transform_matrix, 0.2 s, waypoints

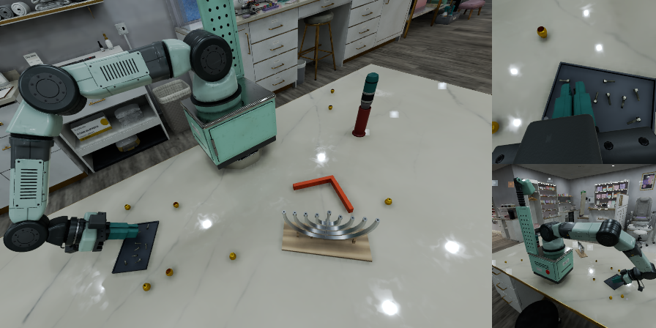R 133 -435 794, 7 74 -67, 100 -10 0, 6. Camera 637 -253 1330, -67 29 -68, 51 84 -15
matrix: 0.068 0.995 0.073 0.133 0.667 -0.099 0.739 -0.435 0.742 -0.002 -0.670 0.794; gripper: 0.006

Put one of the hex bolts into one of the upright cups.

matrix: 0.216 0.962 0.169 0.129 0.742 -0.274 0.611 -0.421 0.634 -0.006 -0.773 0.809
